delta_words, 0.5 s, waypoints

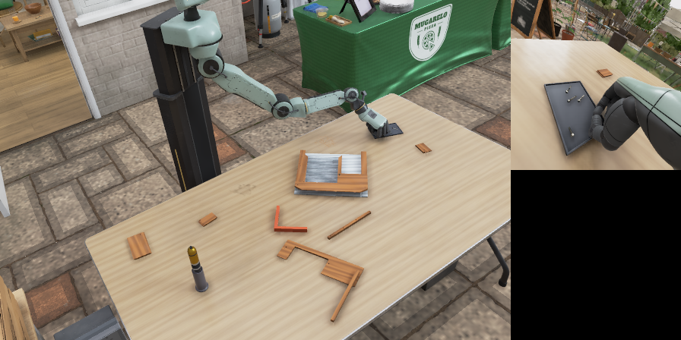R 487 1327 1847, 16 98 9, 75 -6 -66, 0, tips 22 48 128, 25 64 131, 8 52 84, -14 49 75. Base. Camera 1331, -6 63 78, 100 10 0

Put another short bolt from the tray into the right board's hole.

R left 16 up 22 near 18t500501500i500499500m500500501r500500501 B500500500
